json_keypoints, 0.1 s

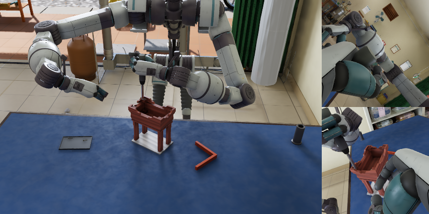R 602 -309 1021, -66 28 -70, 44 90 -6, 2, tips 24 42 133, 27 75 135, 9 54 93. L 465 -169 1145, -81 -59 2, -59 80 -8, 0, tips 47 -80 125, 30 -53 80, 8 -50 81. Base. Camera 1868 71 1803, -83 -7 -55, -8 100 0
{"right": {"points": [681.2, -342.3, 1104.3, 597.0, -318.6, 1021.3, 606.9, -298.5, 1020.0], "thumb": [23.9, 41.6, 133.1], "index": [27.0, 74.8, 135.1], "middle": [8.9, 54.2, 92.6]}, "left": {"points": [561.9, -97.9, 1142.6, 459.4, -161.0, 1144.7, 471.2, -177.0, 1146.2], "thumb": [47.4, -80.1, 125.5], "index": [30.2, -52.6, 80.2], "middle": [8.1, -50.3, 80.7]}, "base": [0.0, 0.0, 0.000]}

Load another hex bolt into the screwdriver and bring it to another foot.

{"right": {"points": [681.7, -342.3, 1104.1, 597.6, -318.4, 1021.2, 607.3, -298.8, 1019.9], "thumb": [23.7, 41.6, 133.1], "index": [27.0, 74.4, 135.1], "middle": [9.0, 54.2, 92.2]}, "left": {"points": [562.9, -97.1, 1137.1, 460.5, -160.3, 1141.4, 472.3, -176.3, 1142.9], "thumb": [42.6, -88.2, 119.5], "index": [31.4, -57.3, 70.1], "middle": [8.3, -52.1, 76.3]}, "base": [0.0, 0.2, 0.000]}
